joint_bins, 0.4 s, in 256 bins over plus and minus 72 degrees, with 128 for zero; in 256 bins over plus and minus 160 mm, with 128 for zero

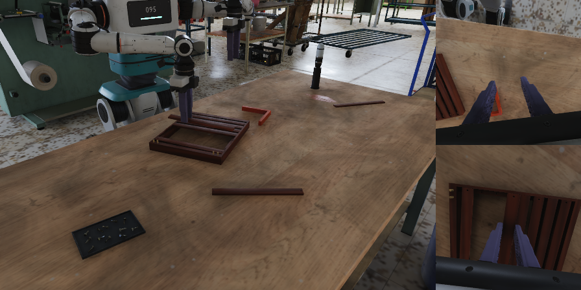R joints 83 25 -91 84 -94 85 -145, 499 -105 82, -3 2 -100, -41 91 3, 24. L joints 77 66 -59 126 -83 109 -99, 348 281 219, 0 0 -100, -35 94 0, 51. Torso joints 337. Base. Camera 1392 -766 559, -65 59 -47, 67 74 0

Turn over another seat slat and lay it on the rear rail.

127 126 126 127 125 127 126 0 128 128 128 128 128 128 128 103 128 128 128 128
